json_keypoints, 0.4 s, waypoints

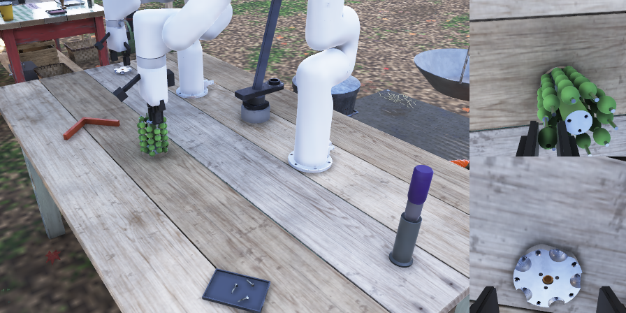R 189 -719 58, 0 0 -100, 20 -98 0, 85. L 398 48 140, -1 -8 -100, -6 -99 8, 16. Camera 860 1068 644, -50 -70 -51, -81 59 0
{"right": {"points": [189.2, -719.1, 178.1, 178.8, -667.0, 58.4, 199.6, -770.0, 57.8]}, "left": {"points": [399.0, 57.9, 259.2, 396.6, 29.9, 141.1, 398.9, 66.1, 138.1]}}

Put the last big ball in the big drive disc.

{"right": {"points": [188.6, -720.0, 178.6, 170.0, -670.2, 58.8, 207.0, -768.6, 58.3]}, "left": {"points": [399.6, 57.6, 254.6, 397.3, 33.4, 136.2, 399.2, 62.1, 133.8]}}
